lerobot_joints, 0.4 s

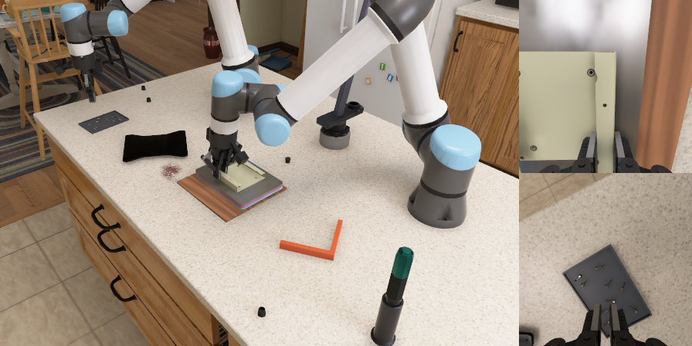R joints -37 14 111 125 90 -12, 557 -629 113, 0 0 -100, -42 -91 0, 8. L joints 36 24 110 139 84 127, 437 -47 52, 2 -14 -99, 100 2 1, 15. Camera 1036 817 761, -54 -62 -57, -76 65 1
{"right_j1.pos": -37.3, "right_j2.pos": 13.7, "right_j3.pos": 111.0, "right_j4.pos": 124.8, "right_j5.pos": 89.6, "right_j6.pos": -12.3, "right_grip.pos": 9, "left_j1.pos": 35.7, "left_j2.pos": 24.0, "left_j3.pos": 109.8, "left_j4.pos": 139.5, "left_j5.pos": 84.1, "left_j6.pos": 127.3, "left_grip.pos": 17}

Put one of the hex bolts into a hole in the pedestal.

{"right_j1.pos": -37.6, "right_j2.pos": 15.1, "right_j3.pos": 111.3, "right_j4.pos": 126.3, "right_j5.pos": 89.7, "right_j6.pos": -3.6, "right_grip.pos": 11, "left_j1.pos": 35.7, "left_j2.pos": 23.9, "left_j3.pos": 109.7, "left_j4.pos": 139.2, "left_j5.pos": 84.1, "left_j6.pos": 127.3, "left_grip.pos": 47}
